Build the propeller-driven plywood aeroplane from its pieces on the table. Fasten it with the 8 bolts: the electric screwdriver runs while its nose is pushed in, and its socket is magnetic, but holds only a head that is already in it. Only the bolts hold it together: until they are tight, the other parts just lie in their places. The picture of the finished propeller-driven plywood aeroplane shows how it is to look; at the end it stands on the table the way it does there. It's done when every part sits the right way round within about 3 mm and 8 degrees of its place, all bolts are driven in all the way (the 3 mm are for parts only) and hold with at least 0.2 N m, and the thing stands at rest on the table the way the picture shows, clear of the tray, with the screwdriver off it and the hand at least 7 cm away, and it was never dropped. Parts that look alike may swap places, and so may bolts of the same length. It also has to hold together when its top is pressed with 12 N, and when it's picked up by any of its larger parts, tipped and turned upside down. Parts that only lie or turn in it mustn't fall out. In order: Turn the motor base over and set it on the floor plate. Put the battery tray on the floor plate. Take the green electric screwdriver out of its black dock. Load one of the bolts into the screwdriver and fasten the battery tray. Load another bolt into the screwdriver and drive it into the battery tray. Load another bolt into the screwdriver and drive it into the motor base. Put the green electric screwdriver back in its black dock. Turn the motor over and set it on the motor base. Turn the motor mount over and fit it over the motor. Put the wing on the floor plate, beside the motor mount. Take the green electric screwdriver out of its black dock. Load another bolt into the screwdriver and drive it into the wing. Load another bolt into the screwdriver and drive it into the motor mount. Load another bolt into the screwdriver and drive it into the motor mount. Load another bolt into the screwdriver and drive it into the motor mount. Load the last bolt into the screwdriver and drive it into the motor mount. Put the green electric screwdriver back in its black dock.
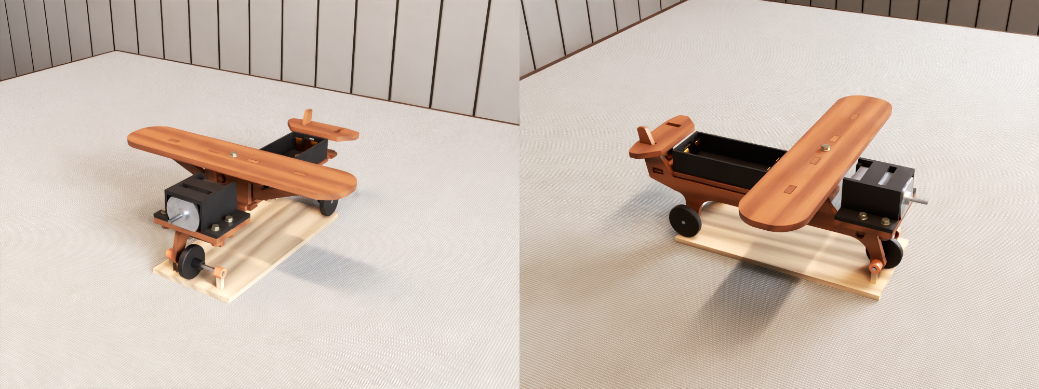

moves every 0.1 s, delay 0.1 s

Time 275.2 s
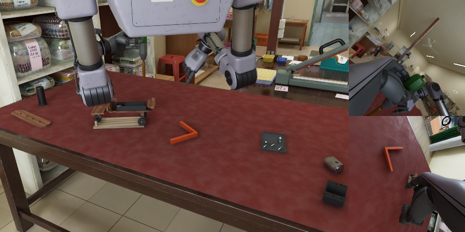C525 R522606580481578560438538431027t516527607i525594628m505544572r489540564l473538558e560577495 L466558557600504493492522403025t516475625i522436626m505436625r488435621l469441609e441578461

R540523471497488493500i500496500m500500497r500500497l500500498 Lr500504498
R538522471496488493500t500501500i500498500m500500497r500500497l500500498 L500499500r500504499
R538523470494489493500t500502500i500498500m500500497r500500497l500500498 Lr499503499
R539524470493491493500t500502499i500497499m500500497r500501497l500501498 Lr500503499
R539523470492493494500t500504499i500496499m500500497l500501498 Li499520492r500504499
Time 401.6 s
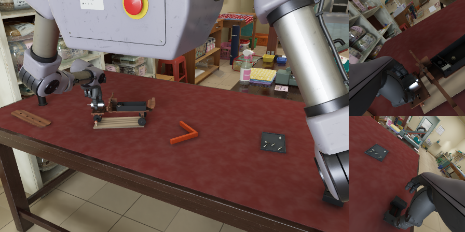C525 R621631432500600500555500584075t515502624i525591626m505592625r489540566l473537559e568565343 L411634563502600498504498400035t515478624i523428626m505428625r488457556l472460551e401567460

L500502501
L500502501
L500502500
L500501500
L500501500
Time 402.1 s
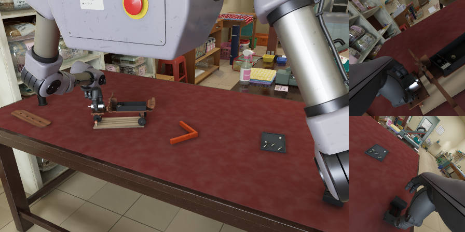C525 R620631432500600500555500584075t515502624i525591626m505592625r489540566l473537559e568565343 L411635563502600499503499400035t515478624i523428625m505428625r488457556l472460551e402568460

hold
hold
hold
hold
hold
hold
hold
hold
hold
hold
hold
hold
L501501500
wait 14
L502500499
hold
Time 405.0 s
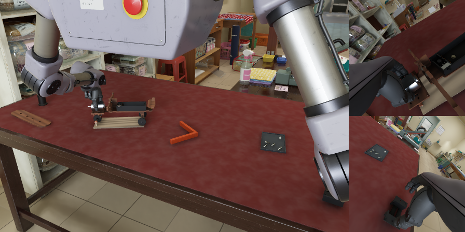C525 R620631432500600500555500584075t515502624i525591626m505592625r489540566l473537559e568565343 L411636563502600499503499400034t515478624i523428625m505428625r488457556l472460551e402568460

hold
hold
hold
hold
hold
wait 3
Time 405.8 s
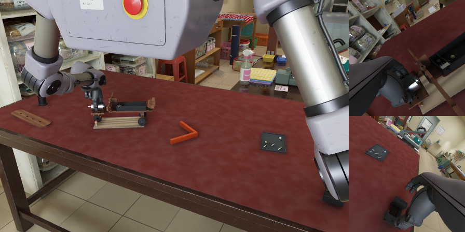C525 R620631432500600500555500584075t515502624i525591626m505592625r489540566l473537559e568565342 L411636563502600499503499400035t514477624i523428626m505428625r488457556l472460551e402568460

hold
hold
Lt505464487
hold
hold
hold
hold
hold
hold
hold
hold
hold
Lt506464487
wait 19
Lt505464487
hold
hold
hold
hold
hold
hold
hold
hold
hold
Lm499517494
Lm499517494
Lt503478494i500511498m499511497
Lt500496500i500502500m500502500
Lt500501500i500499500m500499500
hold
Li500499500m500499500
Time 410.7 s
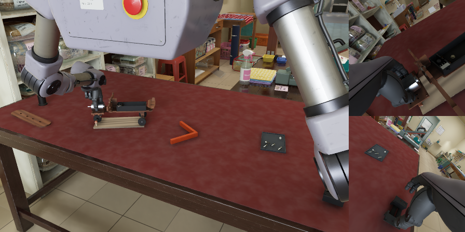C525 R620631432500600500555500584075t515502624i525591626m505592625r489540566l473537559e568565343 L411636563502600499503499400038t515480625i523427626m505427626r488457556l472460551e402568460

Lt501500500
Lt501503500i500496500m500496500
Lt501508499i501492499m500492499r500502504l500501503
Lt500510499i501491499m500490499r500503506l500501504
Lt500508500i501493500m500492500r500502507l500501504
Li500497500m500497500r500501505l500501505
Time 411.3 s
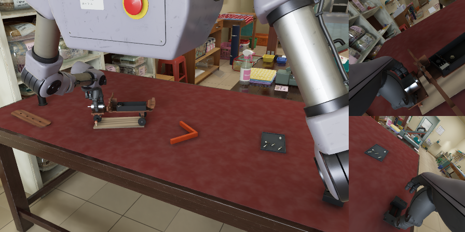C525 R620631432500600500555500584075t515502624i525591626m505592625r489540566l473537559e568565343 L411636563502600499503499400057t515489624i524417625m505417625r489460561l473461554e402568460

Lr500500504l500501504
R500503500t500497500i500503500m500503500 L500497500l500501503
R500512500t500494500i501506500m500506500 L499488500
R500522500t500491500i501509500m500509500 L499478500t500499500l500500501
R499531500t500490499i501507500m500510500 L500469500
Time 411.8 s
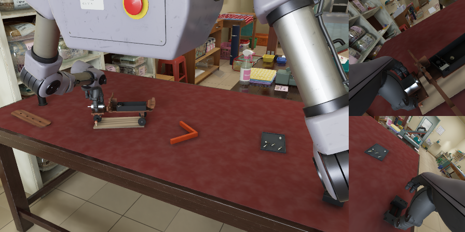C525 R621633432500600500555500584081t515499624i525595626m505595625r489540566l473537559e567566343 L411634563502600499503499400061t515491624i524415625m505415625r489460566l473462559e401568459

R500534499t500492499i501506500m500509500 L507467498500502500500
R500532499i500504499 L517472492500505500500
R500527499i500503499 L527479485500507500500
R500521500 L537482479499509500500
R500514500 L542481476499511500500
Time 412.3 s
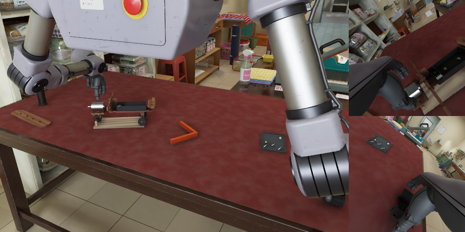C525 R620650432500600500555500584096t515488623i526605625m505606625r489540566l473537559e561572352 L419619559502600500496500400060t515491624i524415625m505415625r489460566l473462559e395566455

R500507501 L545480476500512500500
L544481477500512500500
L545481476500511500500
L545480475500511500500
L545481474500511500500
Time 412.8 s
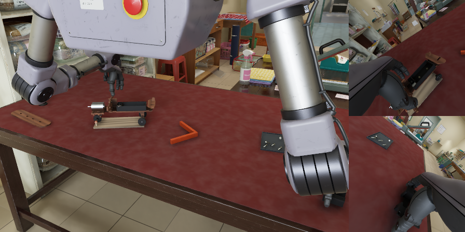C525 R620652432500600500555500584096t515488623i526606624m505606625r489540566l473537559e560572353 L442608546501600500477500403060t515491624i524415625m505415625r489460566l473462559e405573448

L545482475500512500500
L544482476499511500500
L538484480499510500500
L528487485500508500500
L518492490500505501500
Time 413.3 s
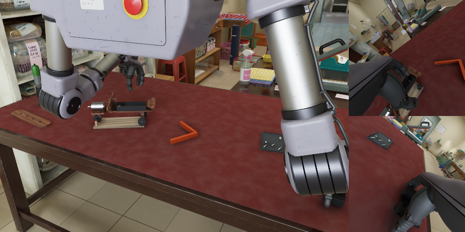C525 R621652432500600500555500584096t515488623i526606624m505606625r489540566l473537559e560572353 L463599535500600500459500409060t515491624i524415625m505415625r489460566l473462559e426579442

L508497495
L503499499
hold
hold
hold
